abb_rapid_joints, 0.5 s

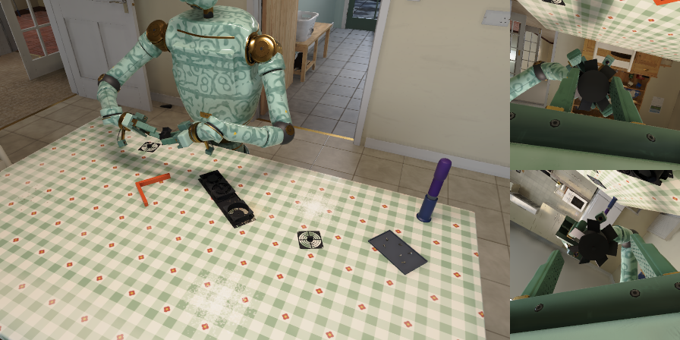R joints 47 42 -59 102 144 -49 65, 442 -20 191, -1 99 -14, -68 -11 -72, 88. L joints 33 28 -30 108 112 -79 -28, 442 26 184, 1 -92 -39, 100 2 0, 41. Torso joints 304. Base. Camera 1301 755 821, -74 -34 -58, -42 91 1
T_ROB_R: MoveAbsJ [47.0,41.6,-58.7,102.1,143.6,-48.8,65.1], vmax, fine, tool0;
T_ROB_R: g_MoveTo 88.4;
T_ROB_L: MoveAbsJ [32.6,27.7,-30.2,108.2,111.7,-79.3,-28.3], vmax, fine, tool0;
T_ROB_L: g_MoveTo 40.8;
Set_torso [304.2];
Set_base [0.0,0.0,0.0];

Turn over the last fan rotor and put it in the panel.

T_ROB_R: MoveAbsJ [59.3,56.9,-67.3,106.8,135.4,-57.5,80.9], vmax, fine, tool0;
T_ROB_L: MoveAbsJ [35.5,37.3,-30.7,108.4,113.9,-84.4,-18.7], vmax, fine, tool0;
T_ROB_L: g_MoveTo 34.9;
Set_base [0.1,0.0,0.0];
